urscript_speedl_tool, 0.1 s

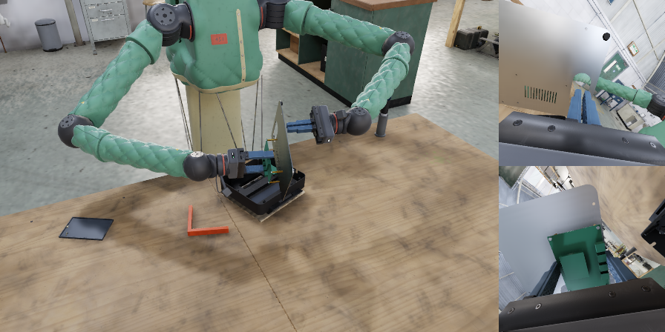R 39 671 991, 99 3 13, -9 87 49, 79. L 111 592 1057, -99 0 -14, -12 -50 86, 5. Camera 913, -1 57 82, 100 2 0

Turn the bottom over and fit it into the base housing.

speedl(in_tool([-0.009, -0.007, 0.016, -0.01, -0.02, 0.11]), a=5) # right
rq_move(95) # right
speedl(in_tool([-0.001, 0.003, 0.009, 0.00, 0.00, 0.00]), a=5) # left
rq_move(238) # left
